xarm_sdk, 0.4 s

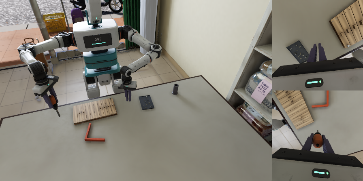R 552 -338 1012, 0 1 -100, 87 -50 -1, 38. L 466 142 837, 0 2 -100, -42 -91 -2, 9. Base. Camera 1398 -36 1761, -73 18 -66, 26 97 -2
right.set_servo_cartesian([551.9, -338.1, 1012.4, -179.7, -0.2, 60.1])
right.set_gripper_position(249)
left.set_servo_cartesian([465.8, 141.9, 837.0, -178.6, 0.4, -24.7])
left.set_gripper_position(61)
base.move(0.0, 0.0, 0.0)

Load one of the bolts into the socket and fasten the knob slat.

right.set_servo_cartesian([551.7, -338.1, 1013.7, -179.8, -0.2, 60.1])
right.set_gripper_position(183)
left.set_servo_cartesian([457.5, 231.9, 835.3, -178.8, 1.8, -49.5])
left.set_gripper_position(64)
